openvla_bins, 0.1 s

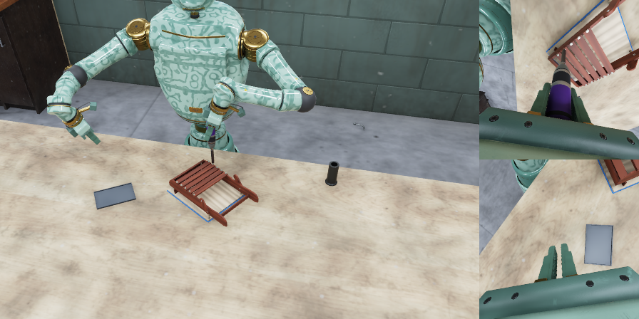R -545 -76 1676, 34 53 78, 60 52 -61, 9. L -118 -95 1654, -34 69 64, -14 63 -76, 32. Base. Camera 1214, 0 -76 -65

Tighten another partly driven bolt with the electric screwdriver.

128 128 128 128 128 128 23 127 130 128 128 128 128 1 128 128 128
